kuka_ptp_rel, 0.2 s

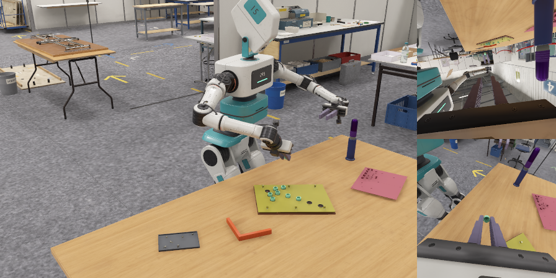R joints 61 70 -71 88 -52 74 -90, 441 -269 118, -4 73 -68, 100 9 4, 18. L joints 36 58 -52 86 -20 70 -103, 442 152 191, -1 -100 0, 100 -1 0, 26. Torso joints 332. Base. Camera 1215 -1841 925, -57 73 -38, 79 61 -2

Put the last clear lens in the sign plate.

R: PTP_REL {A1 1.78, A2 1.03, A3 -0.31, A4 -2.40, A5 -6.71, A6 3.82, A7 -1.10}
R: GRIP(0.1)
